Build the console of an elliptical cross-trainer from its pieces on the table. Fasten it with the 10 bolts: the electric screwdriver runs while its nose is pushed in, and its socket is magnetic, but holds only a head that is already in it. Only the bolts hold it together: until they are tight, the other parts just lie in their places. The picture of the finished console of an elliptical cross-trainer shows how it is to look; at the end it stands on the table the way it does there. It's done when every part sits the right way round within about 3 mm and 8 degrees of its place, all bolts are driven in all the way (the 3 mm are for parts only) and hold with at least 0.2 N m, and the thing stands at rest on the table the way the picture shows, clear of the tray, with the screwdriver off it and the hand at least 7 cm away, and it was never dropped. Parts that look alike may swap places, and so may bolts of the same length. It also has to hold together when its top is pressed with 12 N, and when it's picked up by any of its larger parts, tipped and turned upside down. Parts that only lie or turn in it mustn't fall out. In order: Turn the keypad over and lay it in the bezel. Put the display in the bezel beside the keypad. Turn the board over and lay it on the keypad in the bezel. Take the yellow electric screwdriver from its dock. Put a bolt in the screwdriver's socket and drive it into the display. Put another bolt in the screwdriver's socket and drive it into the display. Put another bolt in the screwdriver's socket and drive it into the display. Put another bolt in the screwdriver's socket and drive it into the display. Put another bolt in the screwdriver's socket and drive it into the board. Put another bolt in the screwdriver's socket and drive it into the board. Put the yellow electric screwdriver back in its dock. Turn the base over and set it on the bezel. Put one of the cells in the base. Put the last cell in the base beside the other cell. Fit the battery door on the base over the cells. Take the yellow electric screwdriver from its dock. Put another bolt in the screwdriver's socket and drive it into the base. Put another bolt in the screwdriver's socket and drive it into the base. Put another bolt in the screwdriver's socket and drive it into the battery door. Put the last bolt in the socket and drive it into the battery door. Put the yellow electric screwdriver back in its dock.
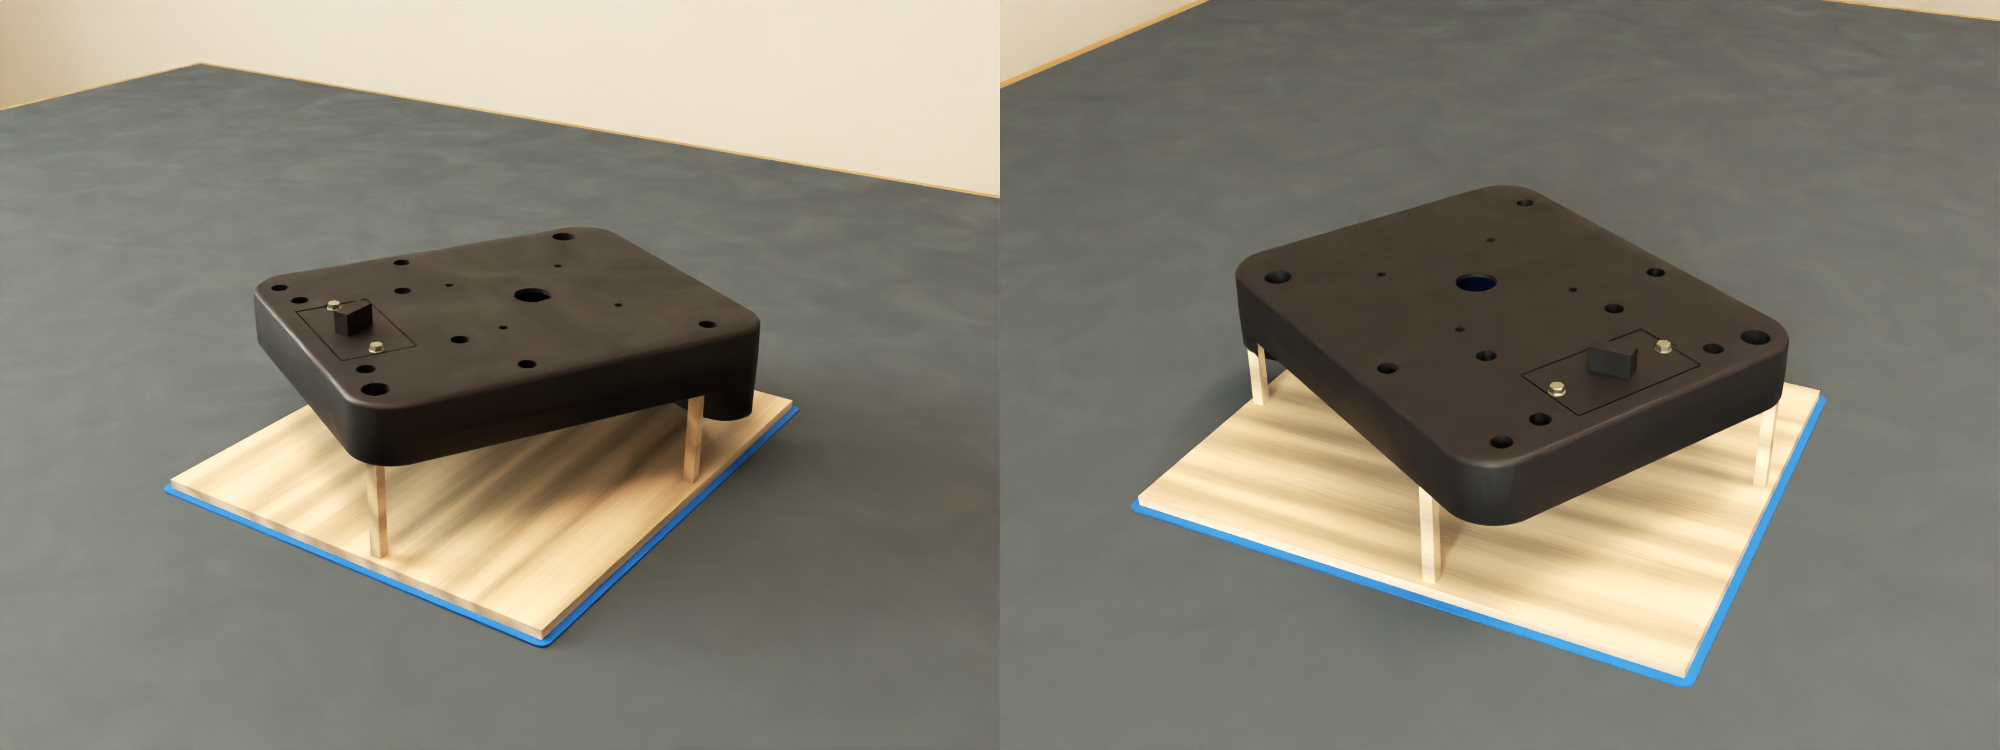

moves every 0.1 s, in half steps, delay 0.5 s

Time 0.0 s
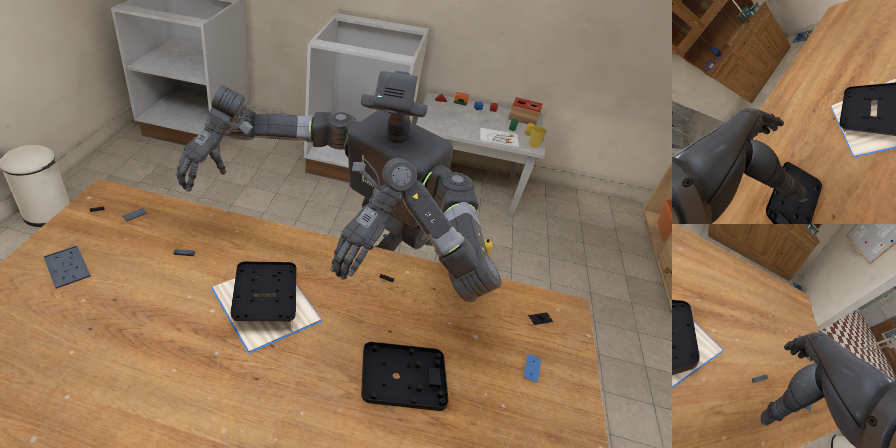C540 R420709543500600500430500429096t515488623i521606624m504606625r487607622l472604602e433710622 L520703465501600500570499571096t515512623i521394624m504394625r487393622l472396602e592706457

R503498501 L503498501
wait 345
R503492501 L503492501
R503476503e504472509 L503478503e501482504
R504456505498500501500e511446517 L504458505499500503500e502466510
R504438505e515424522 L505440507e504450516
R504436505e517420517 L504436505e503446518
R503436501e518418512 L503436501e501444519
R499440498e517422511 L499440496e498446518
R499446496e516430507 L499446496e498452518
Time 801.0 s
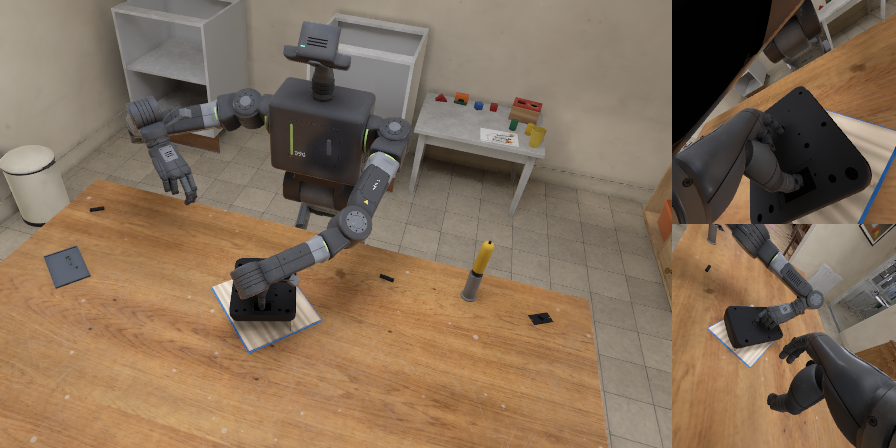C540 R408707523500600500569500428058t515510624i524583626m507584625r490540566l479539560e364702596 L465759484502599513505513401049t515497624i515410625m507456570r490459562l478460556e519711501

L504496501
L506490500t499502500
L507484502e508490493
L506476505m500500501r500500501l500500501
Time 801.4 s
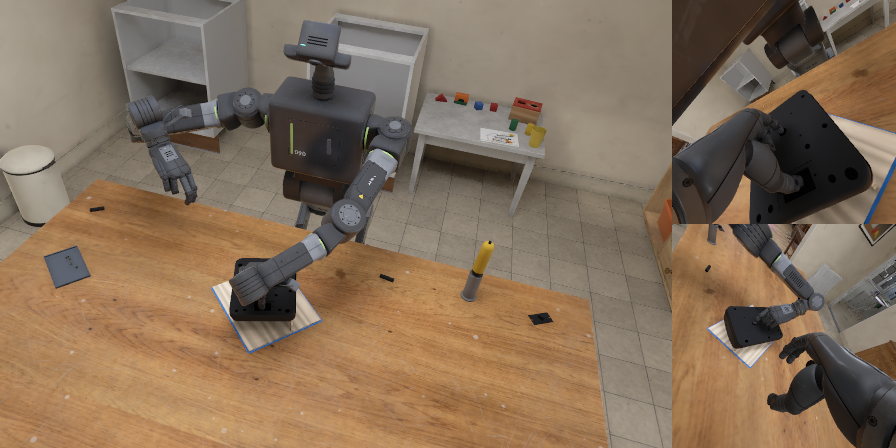C540 R408707523500600500569500428058t515510624i524583626m507584625r490540566l479539560e364702596 L465758484502598520504520402052t515499624i515408625m507456570r490459562l478460556e513705502

L504474505t500500501m500500502r500500502l500500502
Lt500499500m500500503l500501502
Lt500499500r500500502l501501502
L503498503l500500501
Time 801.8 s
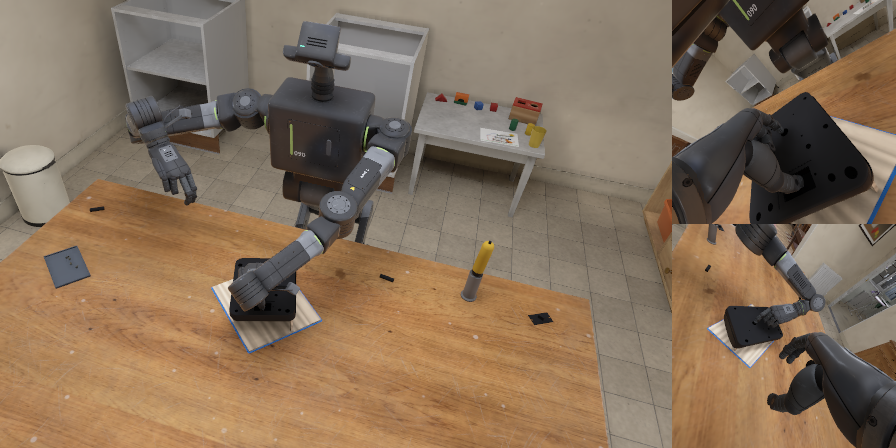C540 R408707523500600500569500428058t515510624i524583626m507584625r490540566l479539560e364702595 L465757484501597524505524403052t515499624i515408625m507456570r490459562l478460556e512702502

Lm500500501r500501501l500500501
Lr500501501l500500501
hold
hold
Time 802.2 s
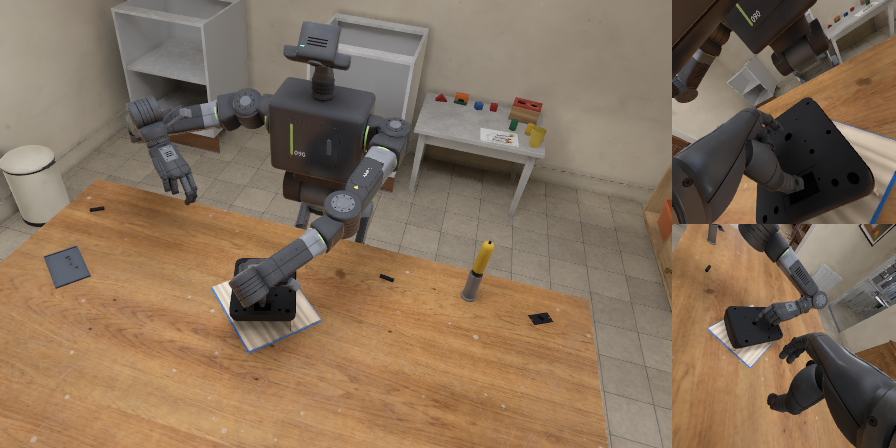C540 R408707523500600500569500428058t515510624i524583626m507584625r490540566l479539560e364702596 L465753484502597524505524403052t515499625i515408625m507456573r490459564l478461558e514701500

hold
hold
hold
L502492501
L501482502
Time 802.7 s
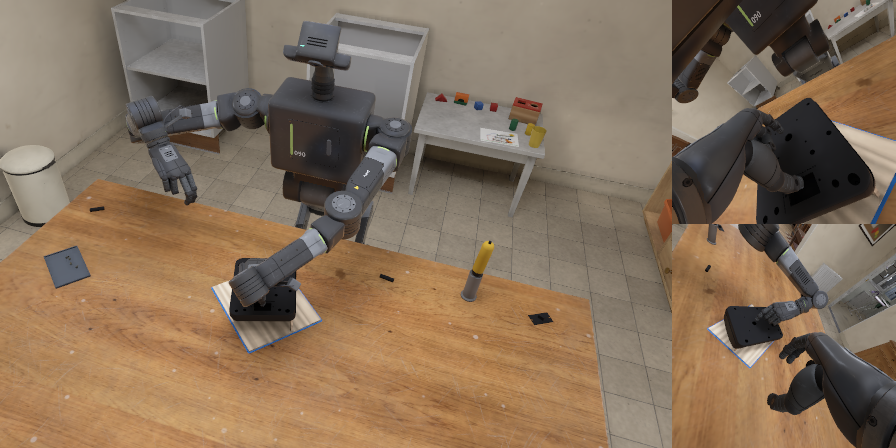C540 R408707523500600500569500428058t515510624i524583626m507584625r490540566l479539560e364702596 L466753484501597524505524403052t515499624i515408625m507456574r490460566l479461559e515701500

L505470503500496500500
L513460500500492500500
L527460498498484499500
L537462500498476499500
L551468502497470497500e611490468
L559468504497464497500
L562468505497462497500
